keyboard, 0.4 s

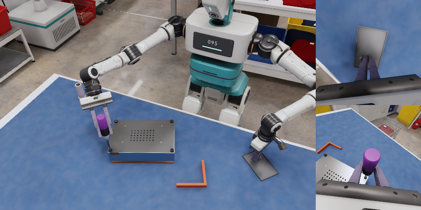R -264 879 741, 23 71 -67, -95 1 -32, 36. L 409 1096 744, -3 100 4, -77 0 -64, 8. Base. Camera 1111, -3 70 72, 100 5 0

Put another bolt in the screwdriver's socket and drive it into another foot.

R> d1 f1 x35
